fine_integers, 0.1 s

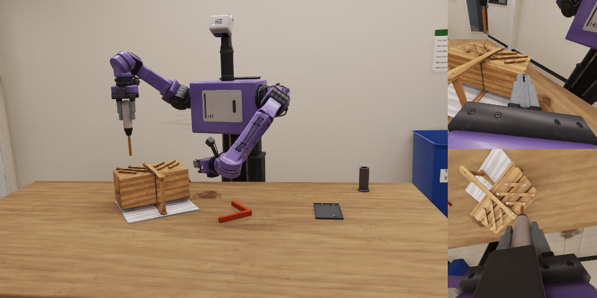R 530 -236 1114, 0 0 -100, 26 -97 0, 36. L 513 58 938, -50 -85 -15, -87 50 0, 2. Base. Camera 1859 765 1324, -89 -39 -21, -40 92 -4
52962,-23569,111410,-31144,-4072,-40,3555,51318,5833,93758,8933,-15492,7634,186,0,0,0

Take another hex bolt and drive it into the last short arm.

52746,-19112,113993,-31156,-4086,-60,131,51325,5884,93723,8931,-15491,7638,0,2,-1,-1
